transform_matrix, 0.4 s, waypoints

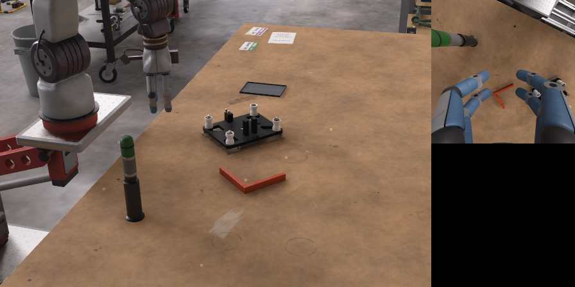R 644 -124 252, 0 2 -100, -37 93 1, 46, tips 18 -31 147, 18 31 146, -18 31 146, -18 -31 146. Base. Camera 1271 -1524 928, -29 84 -46, 95 31 -4
matrix: -0.929 -0.369 0.004 0.644 -0.369 0.929 0.015 -0.124 -0.009 0.013 -1.000 0.252; gripper: 0.046; thumb: 0.018 -0.031 0.147; index: 0.018 0.031 0.146; middle: -0.018 0.031 0.146; ring: -0.018 -0.031 0.146
base: 0.000 0.000 0.000

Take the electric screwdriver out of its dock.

matrix: -0.972 -0.236 -0.001 0.620 -0.236 0.972 0.000 -0.272 0.001 0.000 -1.000 0.275; thumb: 0.018 -0.031 0.146
